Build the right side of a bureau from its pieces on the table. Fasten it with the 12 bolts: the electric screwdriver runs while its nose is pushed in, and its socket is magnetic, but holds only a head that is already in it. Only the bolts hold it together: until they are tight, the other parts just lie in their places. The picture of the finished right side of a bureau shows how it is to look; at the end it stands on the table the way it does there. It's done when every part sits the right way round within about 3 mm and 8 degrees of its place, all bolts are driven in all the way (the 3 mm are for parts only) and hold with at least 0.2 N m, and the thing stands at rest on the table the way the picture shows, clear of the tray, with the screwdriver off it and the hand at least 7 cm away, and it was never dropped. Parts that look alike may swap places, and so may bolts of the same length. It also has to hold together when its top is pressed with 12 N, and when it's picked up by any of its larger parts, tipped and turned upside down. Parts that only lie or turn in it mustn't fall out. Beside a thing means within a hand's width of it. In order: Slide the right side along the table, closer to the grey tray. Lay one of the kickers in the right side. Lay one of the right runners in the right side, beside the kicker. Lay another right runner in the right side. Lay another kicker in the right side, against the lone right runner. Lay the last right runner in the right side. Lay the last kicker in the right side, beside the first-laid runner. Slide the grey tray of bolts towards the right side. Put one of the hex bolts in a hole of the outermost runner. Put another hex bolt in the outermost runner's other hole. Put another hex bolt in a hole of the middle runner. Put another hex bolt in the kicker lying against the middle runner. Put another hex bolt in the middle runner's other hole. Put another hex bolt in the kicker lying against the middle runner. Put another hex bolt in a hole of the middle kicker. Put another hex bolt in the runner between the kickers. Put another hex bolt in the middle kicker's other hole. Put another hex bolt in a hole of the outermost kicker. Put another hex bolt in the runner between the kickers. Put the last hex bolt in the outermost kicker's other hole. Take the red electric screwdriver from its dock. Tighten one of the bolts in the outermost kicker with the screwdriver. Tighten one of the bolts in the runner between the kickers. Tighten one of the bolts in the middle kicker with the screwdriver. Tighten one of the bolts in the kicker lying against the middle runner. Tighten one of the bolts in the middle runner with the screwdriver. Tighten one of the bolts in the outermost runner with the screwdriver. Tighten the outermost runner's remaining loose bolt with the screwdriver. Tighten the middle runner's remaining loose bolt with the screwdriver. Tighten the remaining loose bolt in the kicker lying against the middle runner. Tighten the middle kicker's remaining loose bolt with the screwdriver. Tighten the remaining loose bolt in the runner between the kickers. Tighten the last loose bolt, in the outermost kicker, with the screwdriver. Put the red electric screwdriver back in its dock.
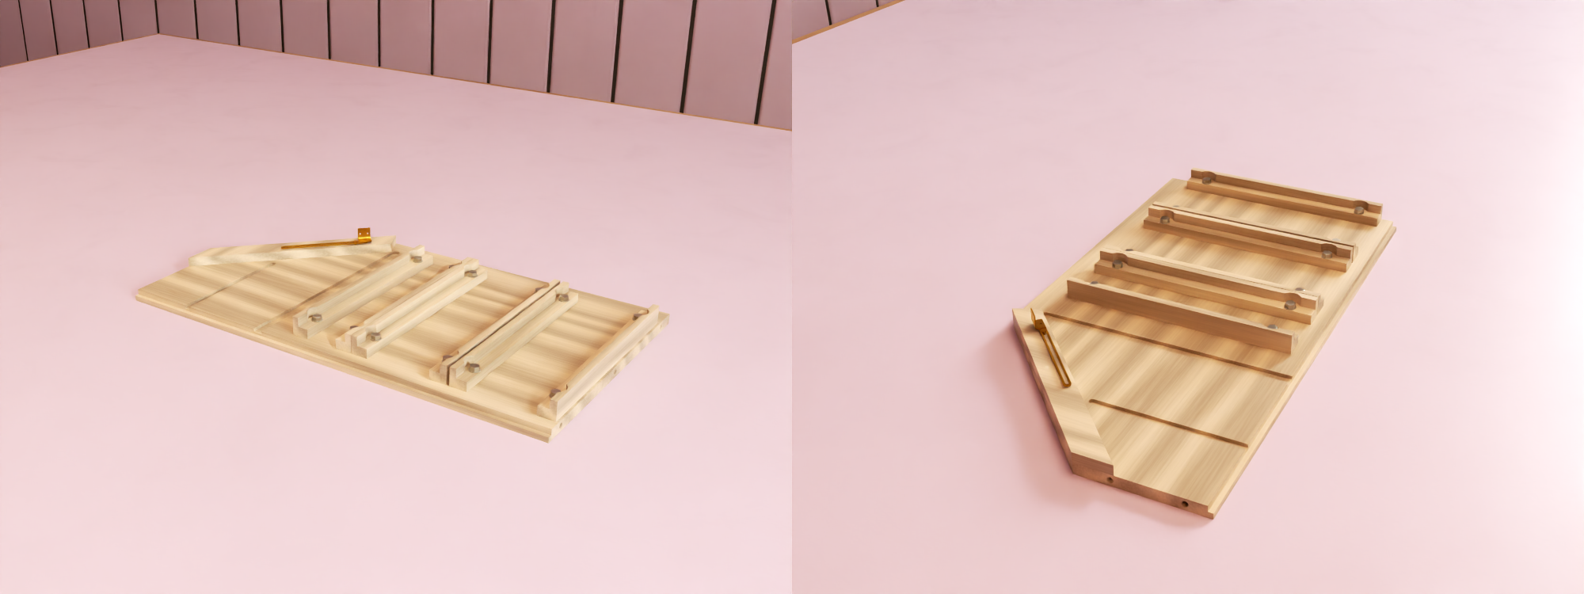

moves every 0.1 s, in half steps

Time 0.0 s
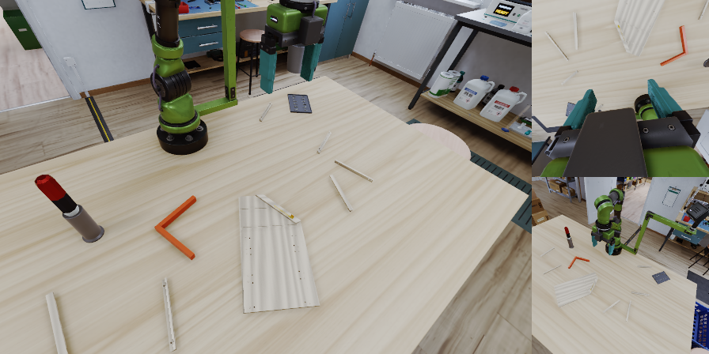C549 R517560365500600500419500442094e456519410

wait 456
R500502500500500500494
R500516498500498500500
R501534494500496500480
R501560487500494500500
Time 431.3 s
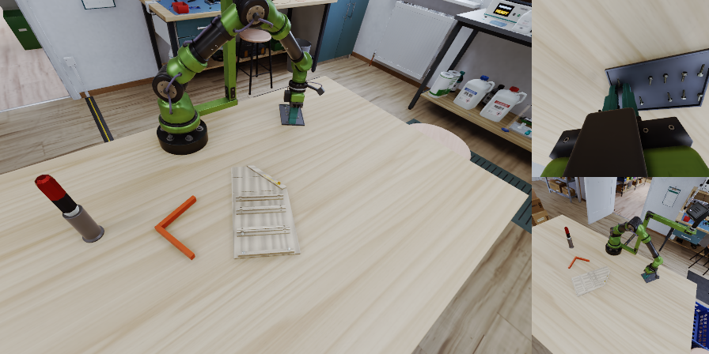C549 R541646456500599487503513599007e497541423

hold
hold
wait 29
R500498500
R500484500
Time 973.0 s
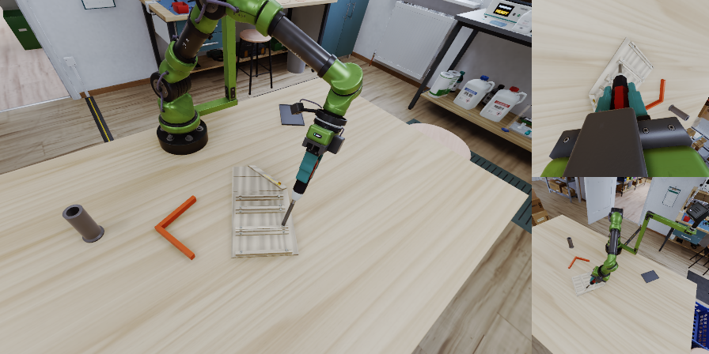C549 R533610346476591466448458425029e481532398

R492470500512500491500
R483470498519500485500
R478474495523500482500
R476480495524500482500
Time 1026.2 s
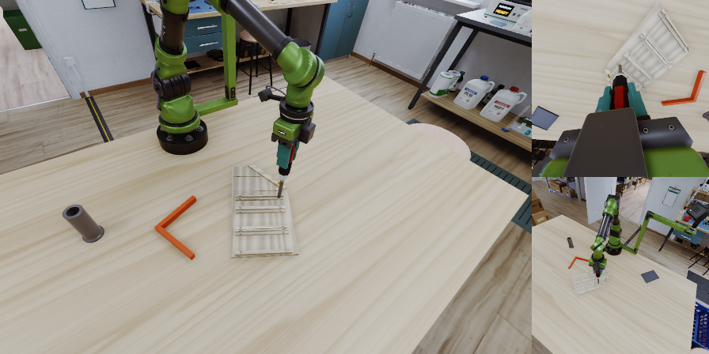C549 R523606357500600500443500418029e463523399

R500508500
R498510500
R498510500
R498510500
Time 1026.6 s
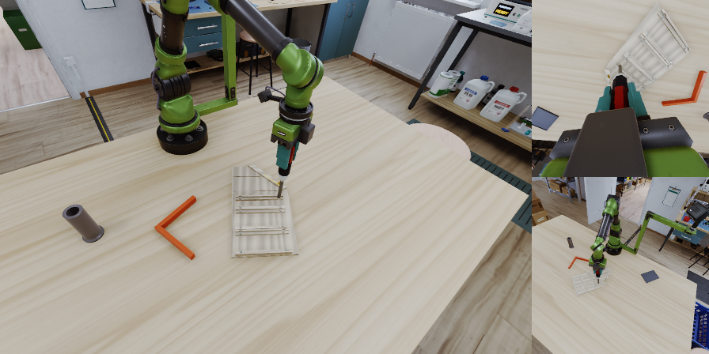C549 R522607357500600500443500418029e463523399

hold
hold
hold
R500510500
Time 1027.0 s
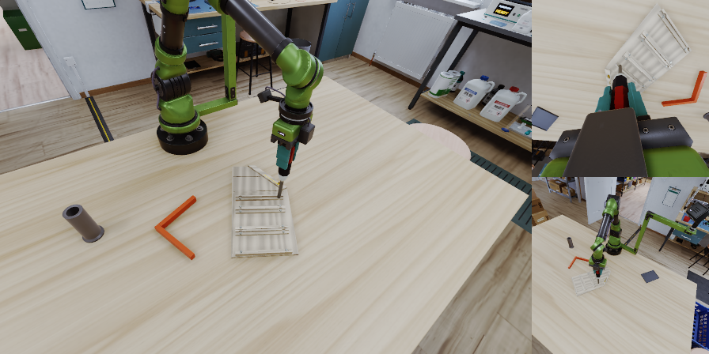C549 R522607357500600500443500418029e463523399

hold
hold
hold
hold
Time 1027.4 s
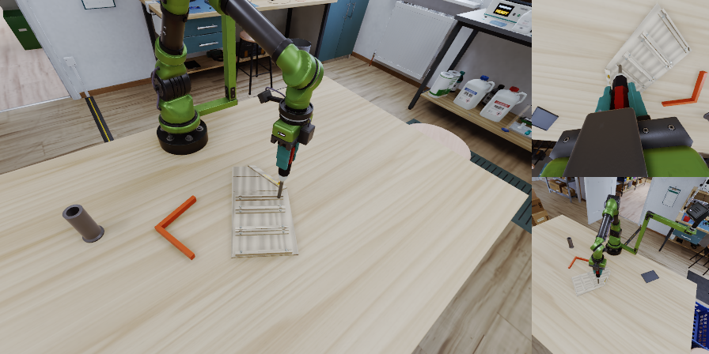C549 R523607357500600500443500418029e463523399

hold
hold
hold
R500510500
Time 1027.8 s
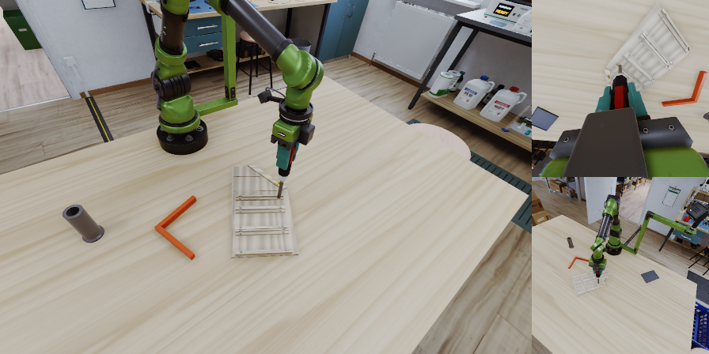C549 R522607357500600500443500418029e463523399

hold
hold
hold
R499510502
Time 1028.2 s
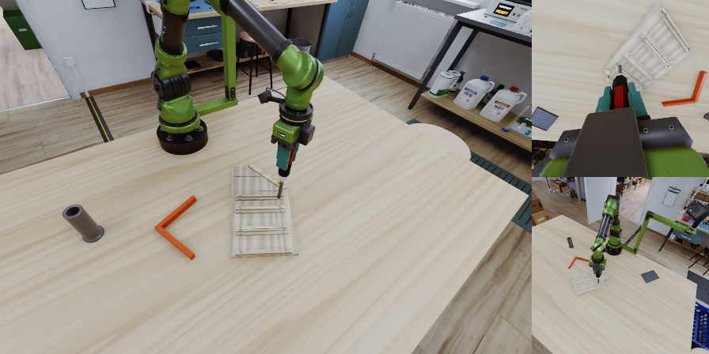C549 R523608357500600500443500418029e463523399

hold
hold
hold
hold
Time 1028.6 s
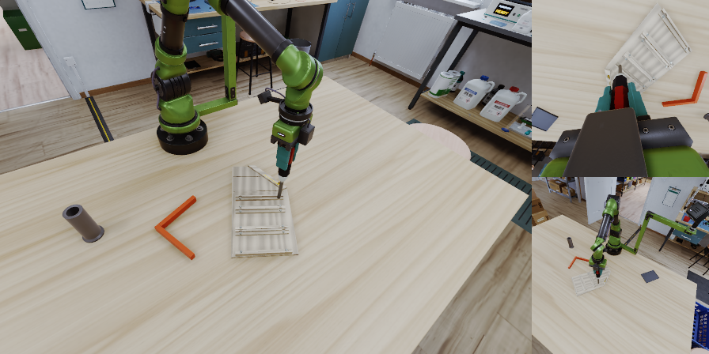C549 R522608357500600500443500418029e463523399

hold
hold
R498510500
hold
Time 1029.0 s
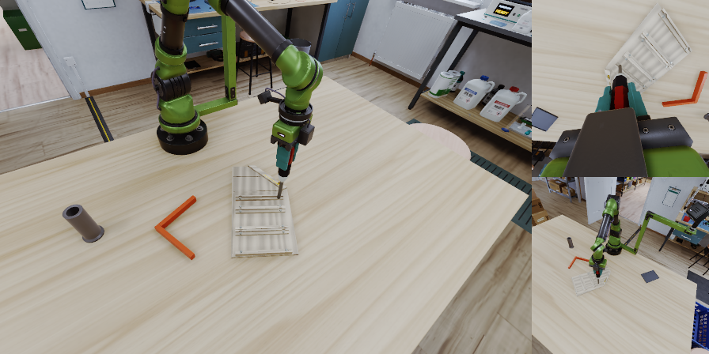C549 R522608357501600500443500418029e463523399

hold
hold
hold
R500510500500504500500
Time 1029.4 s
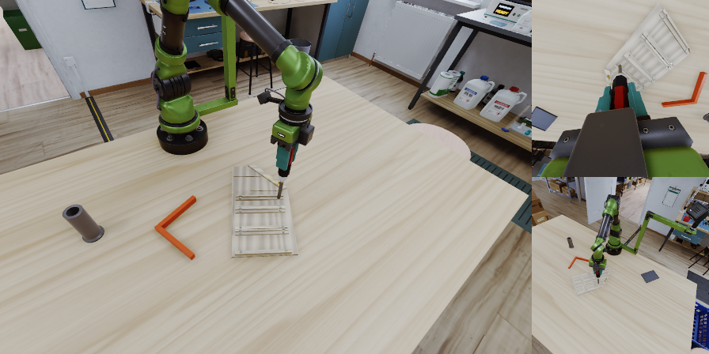C549 R522608357501600500444500417029e463523399

hold
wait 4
R498512500
hold
hold
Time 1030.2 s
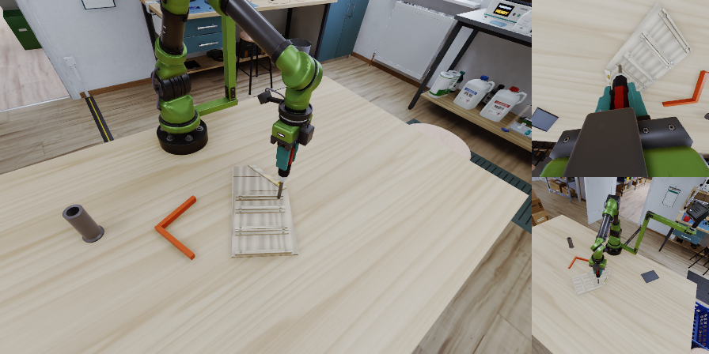C549 R522608357501600500443500418029e463523399

hold
hold
hold
hold
R500510500
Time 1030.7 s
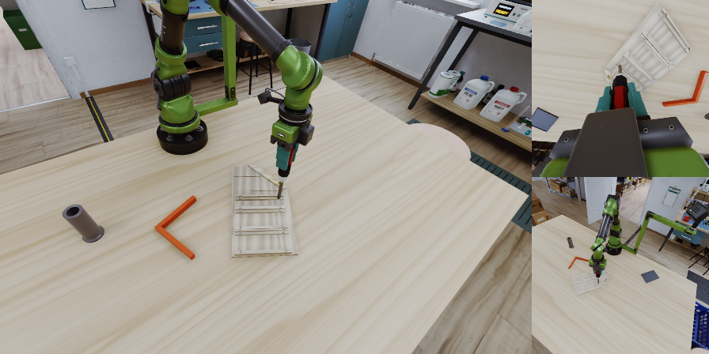C549 R522608357501600500443500418029e463523399

R500502500
R498496499
R492496492505500497500
R488500484509500494500
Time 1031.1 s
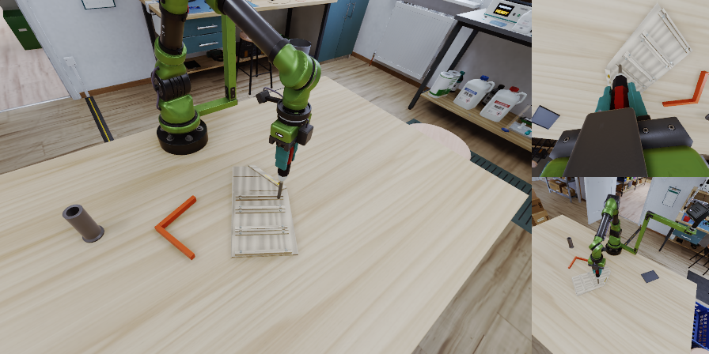C549 R521607356503600503443504418029e462523399

R485502479512500491500
R484504477514500490500
R482504476516500488500
R482506476516500488500
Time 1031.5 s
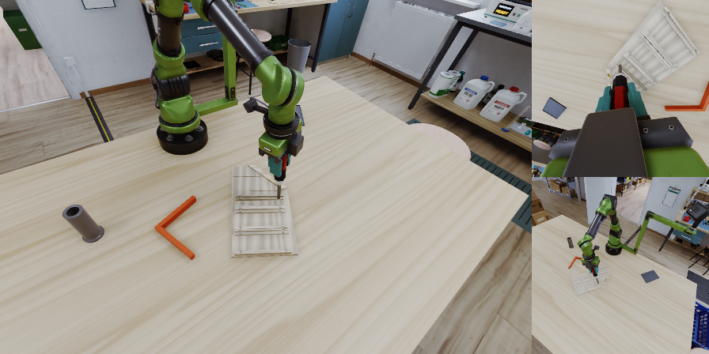C549 R518608351512598515444520419029e460524395

R481508474516500488500
R484508475516500488500
R484510477514500489500
R485508481514500490500
